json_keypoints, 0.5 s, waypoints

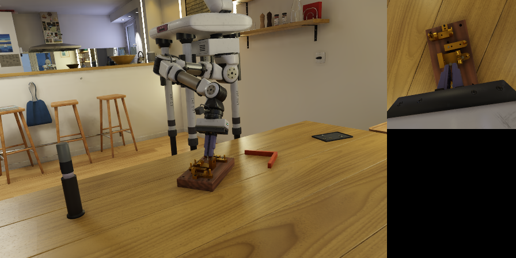R 643 -407 76, 25 -38 -89, -83 -55 0, 6. Base. Camera 1423 -922 399, -84 49 -24, 52 85 -7
{"arm": {"points": [613.6, -361.2, 183.1, 654.4, -399.4, 76.1, 632.5, -413.9, 76.2]}, "base": [0.0, 0.0, 0.000]}

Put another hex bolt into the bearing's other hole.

{"arm": {"points": [613.3, -361.2, 174.0, 654.3, -399.4, 67.0, 632.2, -414.0, 67.1]}, "base": [-0.1, -0.2, 0.000]}
